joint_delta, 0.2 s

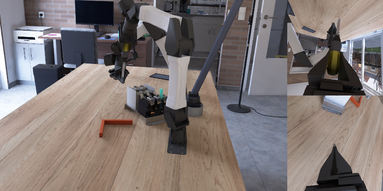R joints -7 30 96 67 44 22, 378 -201 833, -7 74 -67, 59 57 57, 1. L joints 43 1 78 51 70 -20, 328 -13 1049, 29 -74 -60, 94 33 5, 30. Camera 65 1336 1302, 12 -94 -33, -99 -14 3

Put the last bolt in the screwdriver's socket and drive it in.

R547518500513454615499 L500500500500500500490
